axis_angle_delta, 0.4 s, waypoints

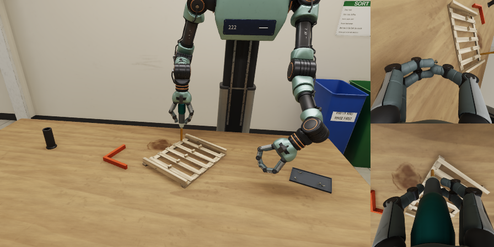R 276 -285 131, 2 -1 -100, -4 100 -1, 31, tips 0 -25 146, 12 24 146, -12 22 146. L 526 53 72, 1 -70 -71, -65 -54 53, 0, tips 0 5 128, 12 -5 129, -12 -4 130. Base. Camera 1306 -138 605, -90 -11 -43, -13 99 1

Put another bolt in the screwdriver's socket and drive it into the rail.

right position: -0.1 -0.1 -0.6; rotation: 0.04 1.00 0.02 1.4; gripper: 2.5; thumb: 0.0 0.6 0.0; index: 0.0 -0.4 0.1; middle: 0.0 -0.3 0.1
left position: 0.0 0.0 -0.1; gripper: 0.0; thumb: 0.0 -0.2 -0.1; index: 0.0 0.0 0.1; middle: 0.0 0.2 -0.1
base: 0.0 0.0 0.0
